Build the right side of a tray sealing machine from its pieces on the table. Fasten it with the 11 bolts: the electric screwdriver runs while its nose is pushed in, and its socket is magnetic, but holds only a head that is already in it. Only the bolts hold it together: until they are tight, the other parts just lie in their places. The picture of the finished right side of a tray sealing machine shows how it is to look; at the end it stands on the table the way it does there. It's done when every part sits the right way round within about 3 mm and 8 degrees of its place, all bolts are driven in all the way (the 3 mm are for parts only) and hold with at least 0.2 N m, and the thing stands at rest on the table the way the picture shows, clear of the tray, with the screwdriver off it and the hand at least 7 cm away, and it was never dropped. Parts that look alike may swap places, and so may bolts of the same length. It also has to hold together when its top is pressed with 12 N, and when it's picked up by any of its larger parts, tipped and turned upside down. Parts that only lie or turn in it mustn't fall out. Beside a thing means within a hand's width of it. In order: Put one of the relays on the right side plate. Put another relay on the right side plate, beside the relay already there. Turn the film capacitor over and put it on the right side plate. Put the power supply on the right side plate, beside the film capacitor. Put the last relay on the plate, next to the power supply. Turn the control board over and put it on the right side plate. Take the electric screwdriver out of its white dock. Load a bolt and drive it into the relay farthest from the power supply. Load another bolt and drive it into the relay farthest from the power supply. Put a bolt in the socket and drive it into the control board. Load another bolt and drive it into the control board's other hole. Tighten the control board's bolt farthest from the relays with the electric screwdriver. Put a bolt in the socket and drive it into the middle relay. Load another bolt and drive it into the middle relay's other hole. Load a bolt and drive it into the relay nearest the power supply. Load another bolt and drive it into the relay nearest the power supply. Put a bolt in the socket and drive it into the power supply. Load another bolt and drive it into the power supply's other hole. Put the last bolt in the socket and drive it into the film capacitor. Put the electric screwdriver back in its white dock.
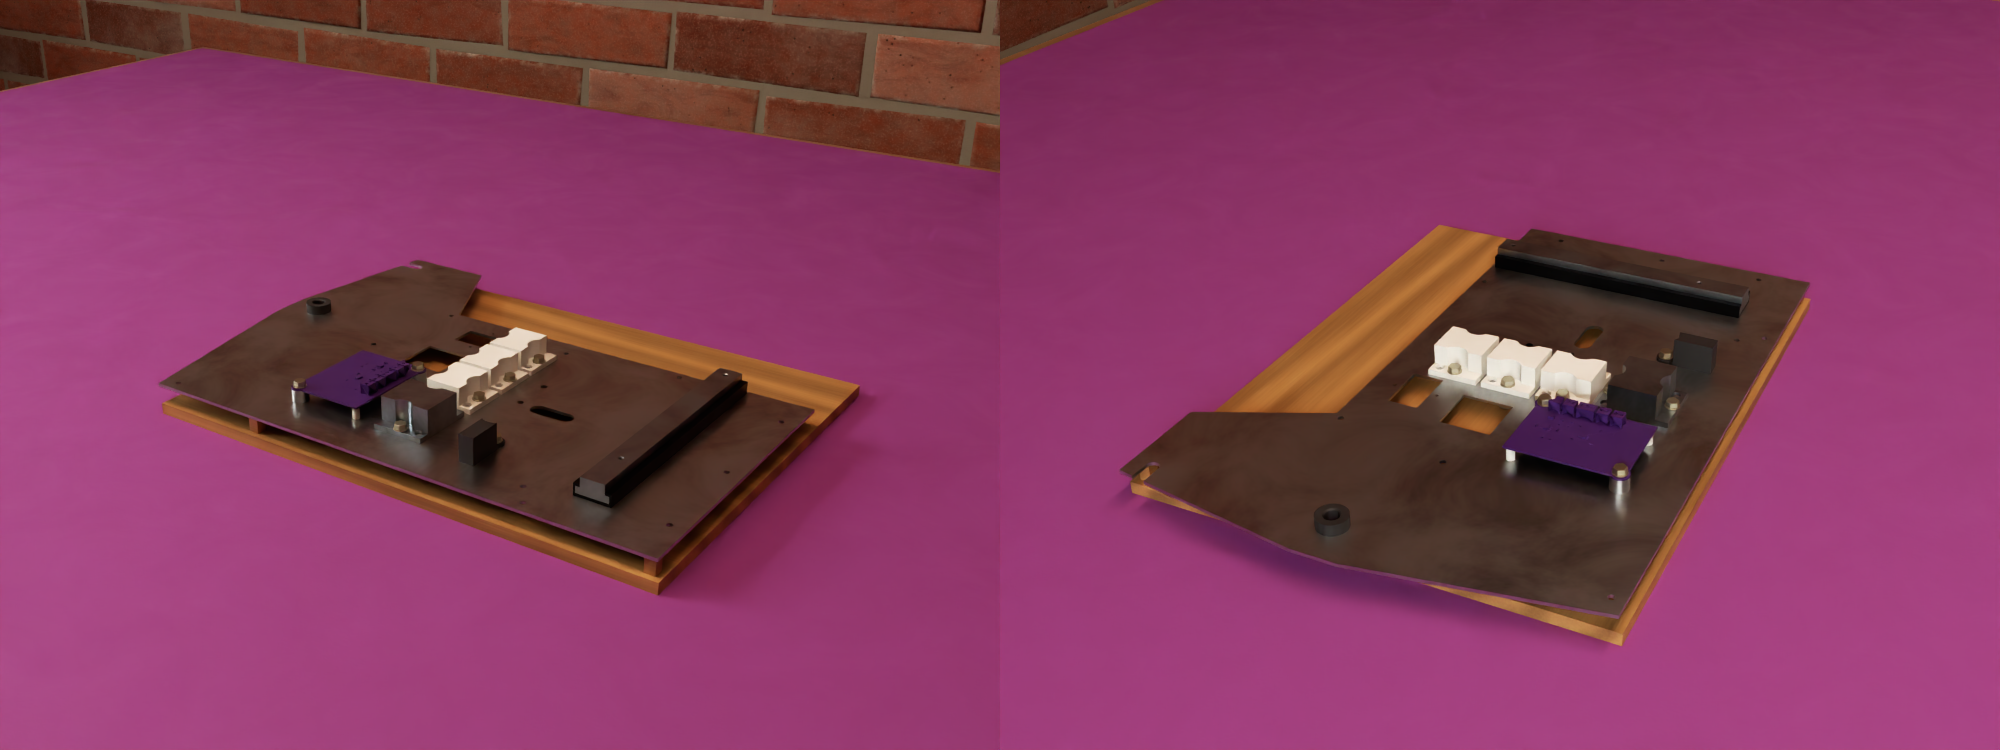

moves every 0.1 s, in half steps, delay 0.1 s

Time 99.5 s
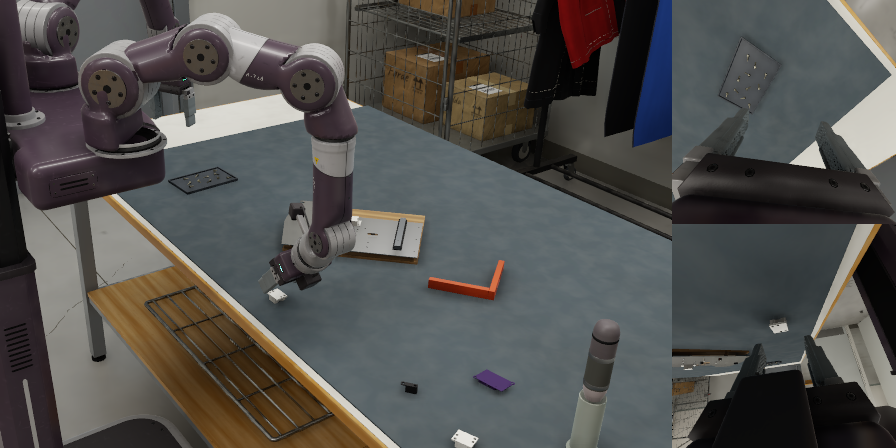C527 R476700584457571556420500439056e492591553 L401677738503600506412500547094e385559702

R497498499
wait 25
R498502501500500500493
R497512508500498500500
R495520513500498500493
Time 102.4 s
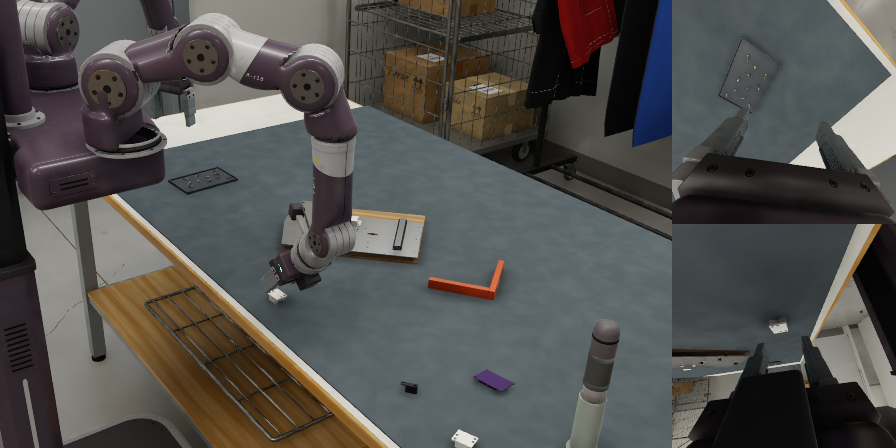C527 R476701584457571556421500439049e492591553 L401676738503600506412500547094e385559702

R495522513500498500500
R493522510500498500493
R493518508
R493514508
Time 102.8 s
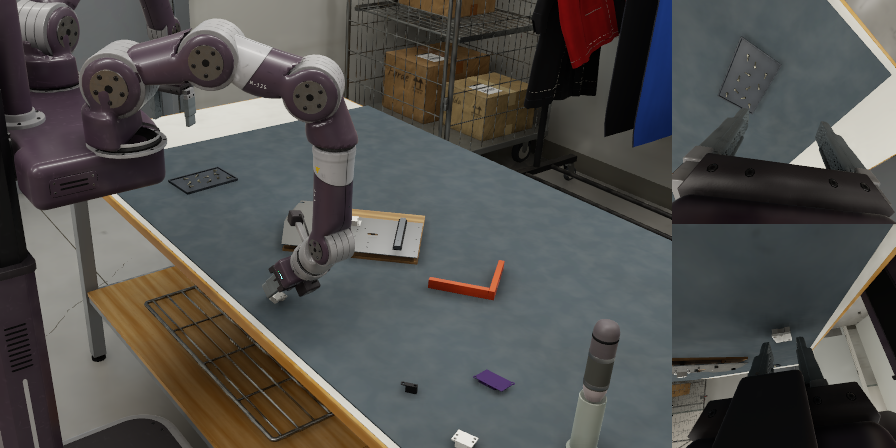C527 R474706587456571555422500438035e492597556 L401677738503600506412500547094e385559702

R494512507
R497510503
R498506501
R498500501499500498503
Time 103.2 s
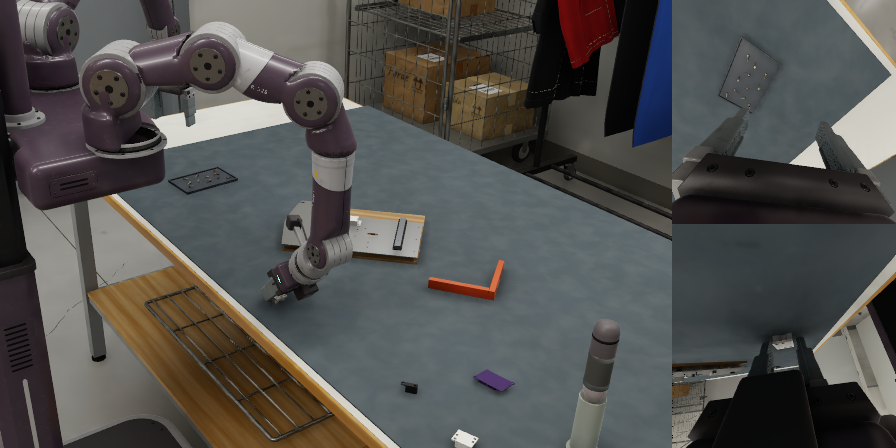C527 R474709589456571555422500438035e492599557 L401677738503600506412500547094e385559702

hold
R497498499500500500493
hold
R499500498502500499493
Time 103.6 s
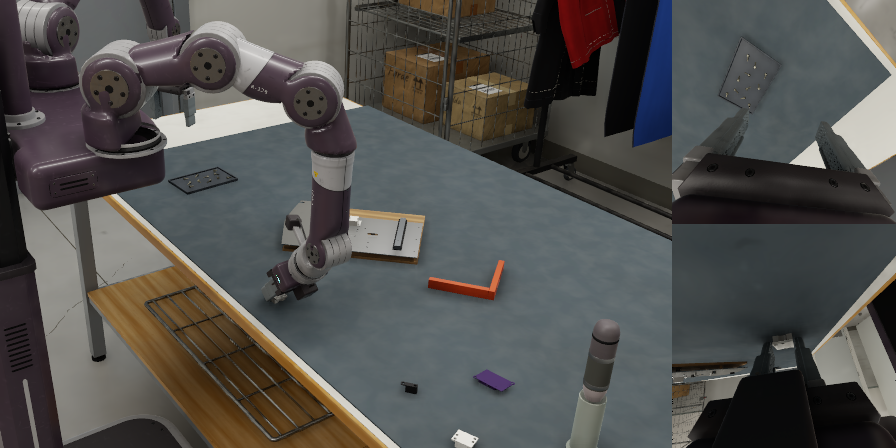C527 R474709589456571555422500438031e492599557 L401677738503600506412500547094e385559702

hold
R497498499500500500493
hold
hold
hold
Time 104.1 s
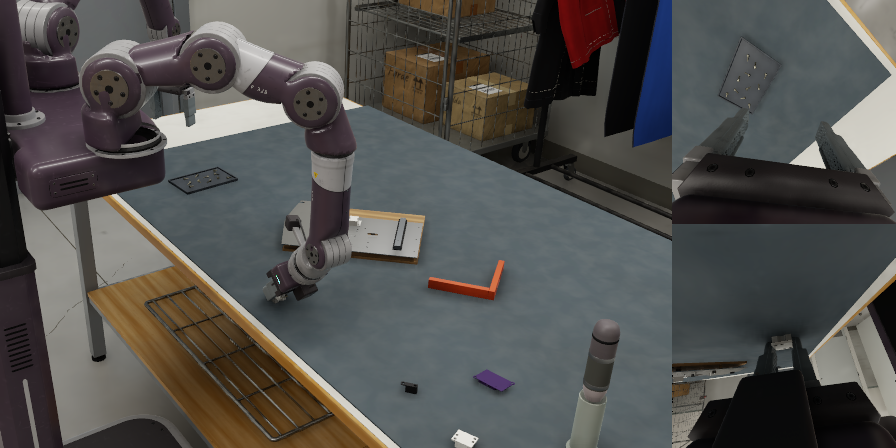C527 R474709589456571555422500438024e492599557 L401677738503600506412500547094e385559702

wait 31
R500496500
R500480500
R498460501
R496438502499498498500
R497428503497494495500
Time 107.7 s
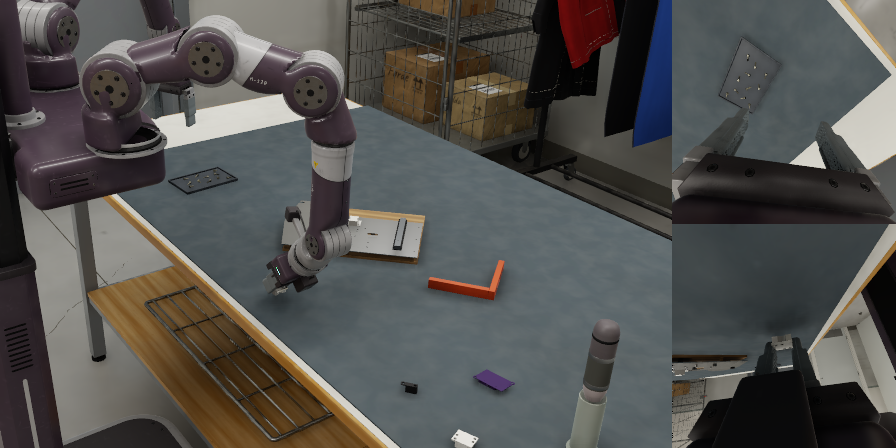C527 R474703589457572555422500438024e492594557 L401677738503600506412500547094e385559702

R497436512492486484500
R496454520488476475500
R497472523484470470500
R498484525481466469500
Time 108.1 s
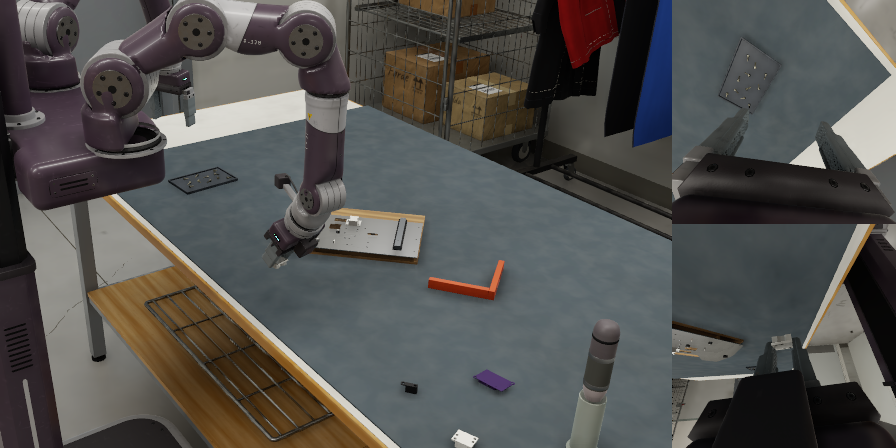C527 R474690593463583542434508426024e488574568 L401677738503600506412500547094e385559702

R497488523481466469500
R498490521480466472500
R498490521479464474500
R499490522478462477500
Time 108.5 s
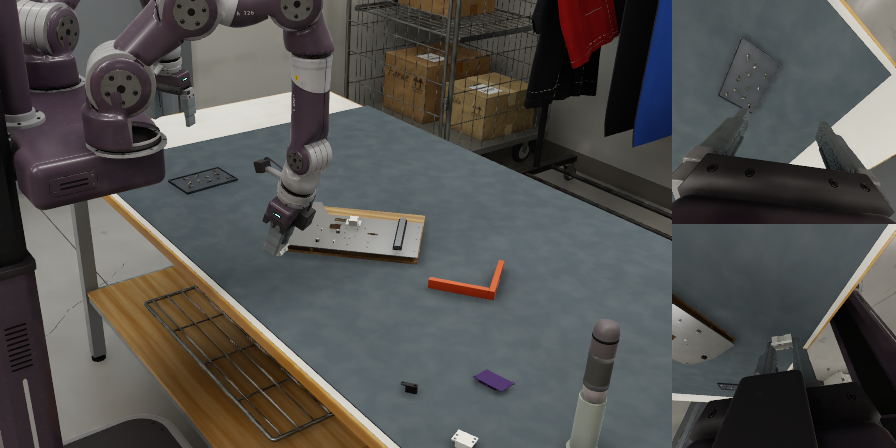C527 R473689597473594522454508411024e482566580 L401677738503600506412500547094e385559702

R499490522476462480500
R502490523476464480500
R502492523485466481500
R500492520492470484500
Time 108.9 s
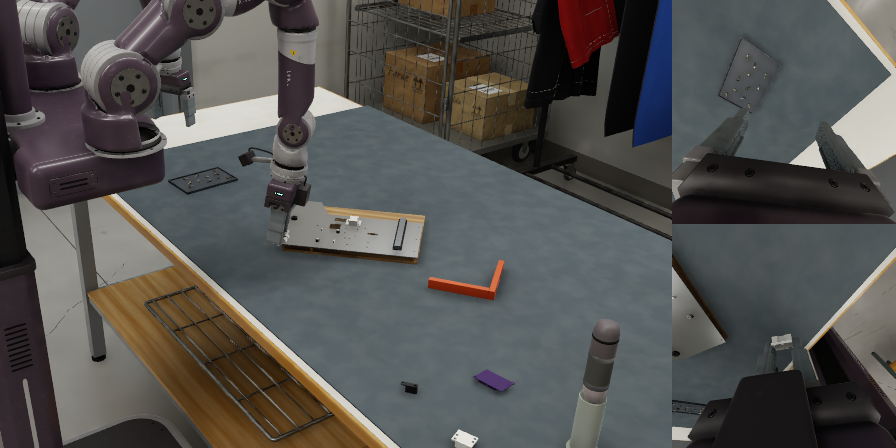C527 R474686603486599500482497402024e476561597 L401677738503600506412500547094e385559702

R501492517499472483500
R500492524510470478500e479490527
R499490531518468472500
R500488538522466472500
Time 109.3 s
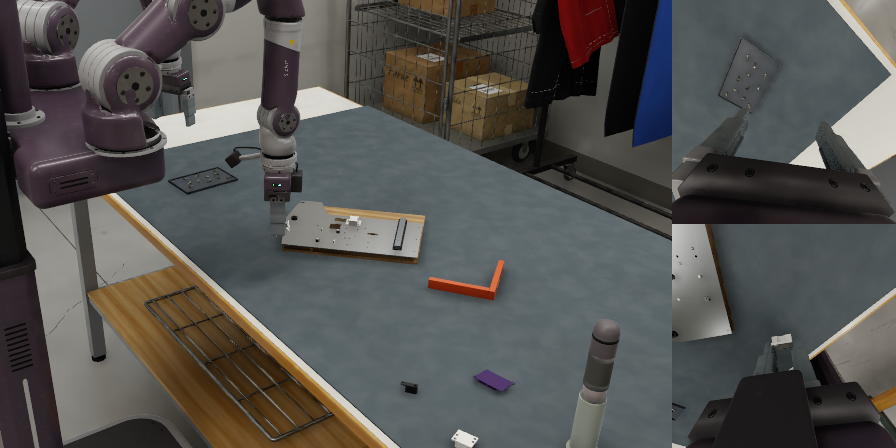C527 R474685610504600503507503400024e470557607 L401677738503600505412500547094e385559702

R504488533520464471500
R504486533519466469500
R502484532519468469500 L503496497499496498500
R502484534520466467500 L507492490498490496500
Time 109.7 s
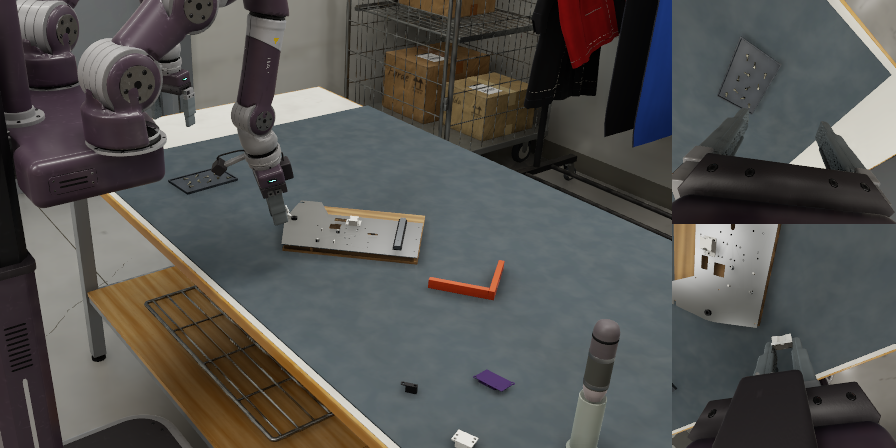C527 R475682617521596519531512406024e467557609 L401677738503600505412500547094e385559702

R502484534519466465500 L513486481495480494495
R502484532517468466500 L524476471491466491500
R502484532517470466500 L533468463488456488492
R502484532516470464500 L538464458484450485500
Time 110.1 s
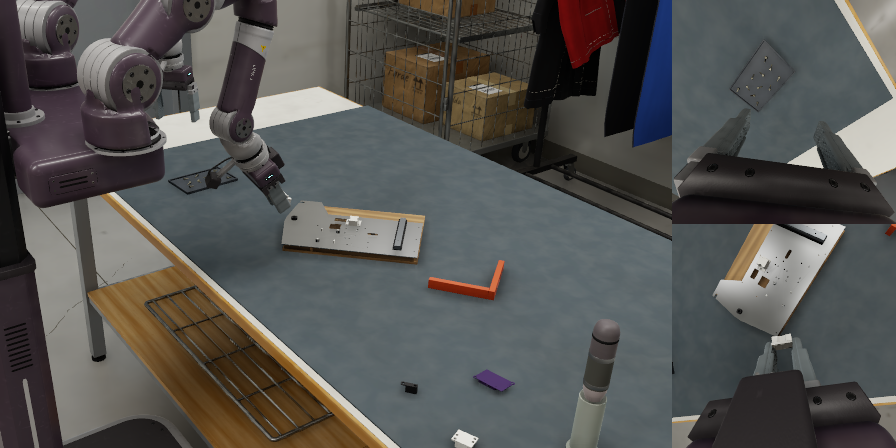C527 R475679625537585538557512419024e465561613 L405673734508600502404507528084e386556700

R499484531516470462500 L539462456481446487496
R499482531515472460500 L541462455479444488500
R500482533515474460500 L542462452477444489496
R500482533514476458500 L542462452475446489500
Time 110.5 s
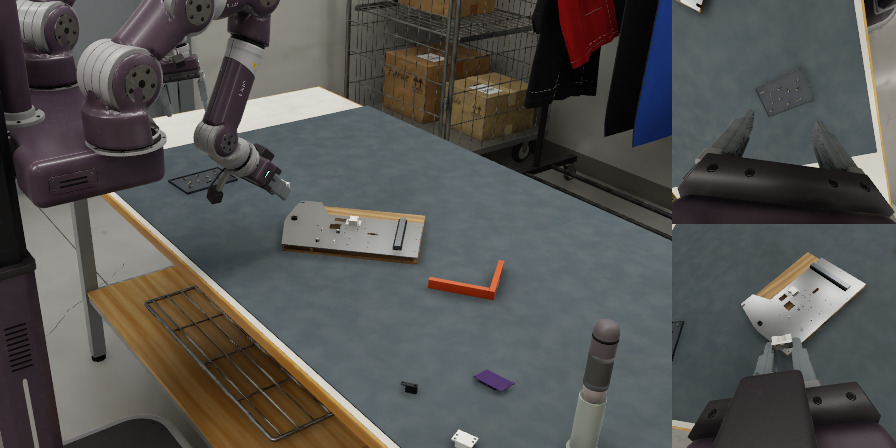C527 R474675633548567557575502434024e463570618 L414665725518598493402517485076e387550696

R498482534515472460500 L541460455475446489496
R494480540513464470500 L541460455474446492500
R490480546511456482500 L543458454471446494495
R486482551511448491500 L543458454469448494500
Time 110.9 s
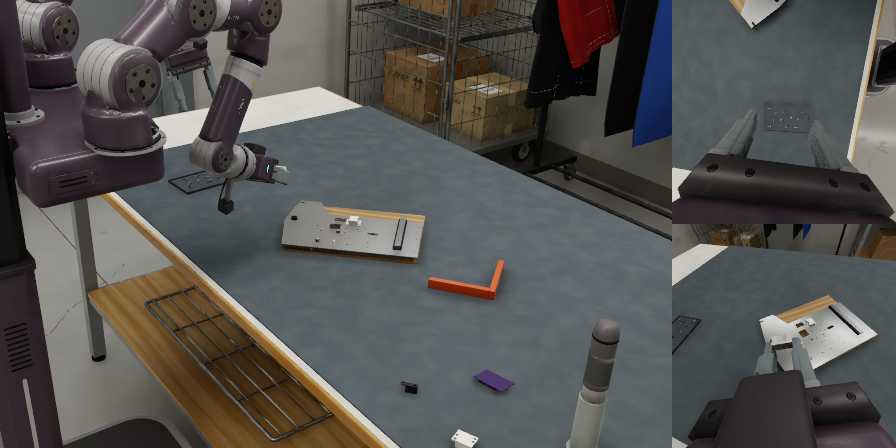C527 R473671642547548574587487453024e463579620 L423657715528595485418515444067e388545691

R485480553513442494500 L540460453469448494496
R485476553517440494500 L538460454468448497500
R484474551523442492500 L538460454466450498496
R484474551529446487500 L539460456464452499500
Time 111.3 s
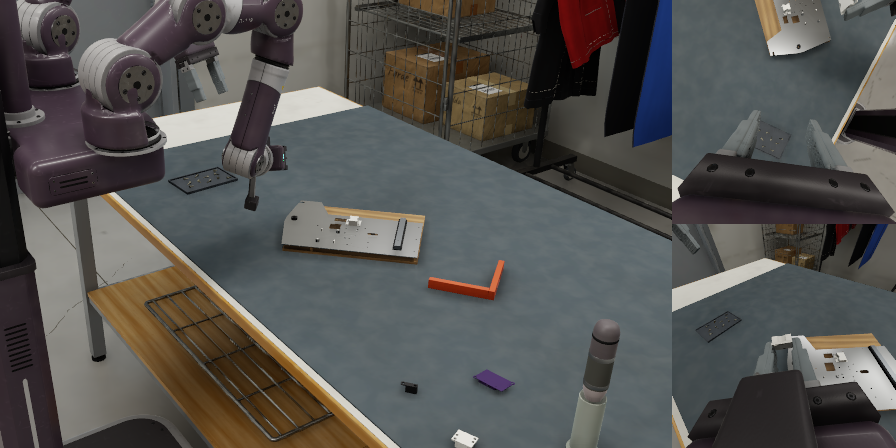C527 R469665656510534594599484496024e474578610 L433648704539589475451497413059e388539685

R488472550536450483500 L539460456462452500496
R486472546541456483500 L540460457463454501500
R487472543545462484500 L540462457466458502497
R488474541548470485500 L539472456469464503500
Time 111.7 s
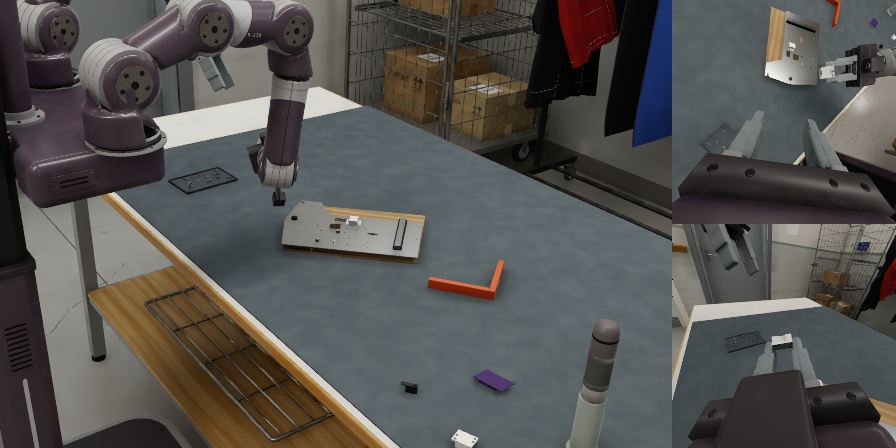C527 R466659667479505598593469521024e477587609 L442640695547582468484472405052e390536681

R491476537546476485500 L537484456474472501500
R493478532541484488500 L535500457483482501500
R495482522533490489500 L535512457491492500500
R498488514523496494500 L534520458
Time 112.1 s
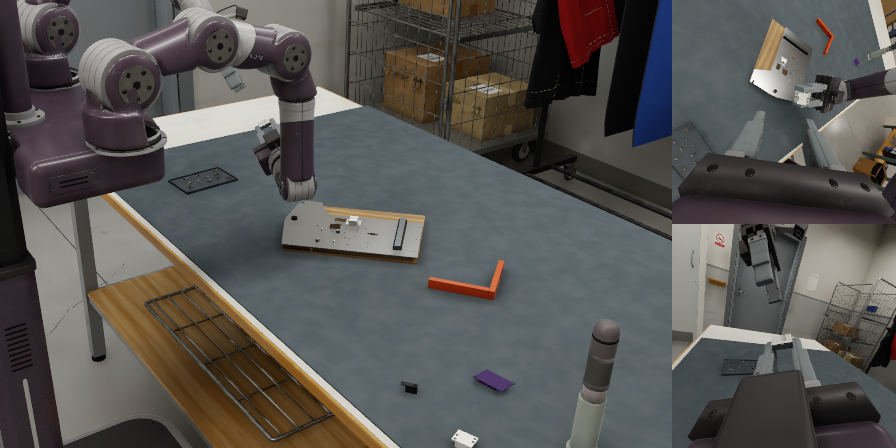C527 R464655674466481592587456523024e476597612 L449639687551579465498460408052e392536678

R499494507514498498500 L534522458
R498498501508500498500 L534524460
R499498498 L532522465
L523516474
